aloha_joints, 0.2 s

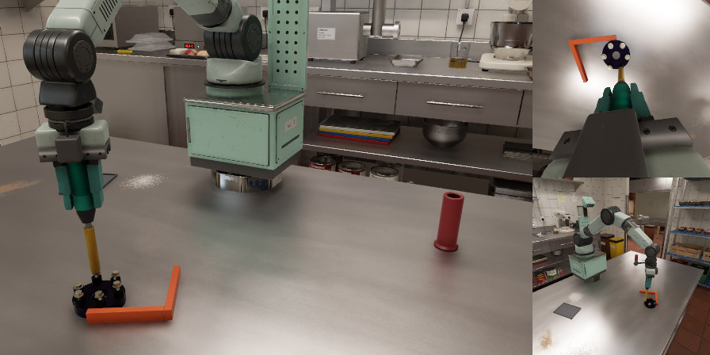R joints 0 53 8 76 -9 53 -24, 586 14 177, -2 -1 -100, 56 -83 0, 33. Camera 1084 568 480, -84 -40 -36, -42 91 0
[0.005, 0.925, 0.144, 1.321, -0.154, 0.920, -0.417, 0.35]

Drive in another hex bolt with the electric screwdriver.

[0.006, 0.930, 0.144, 1.328, -0.155, 0.899, -0.416, 0.00]
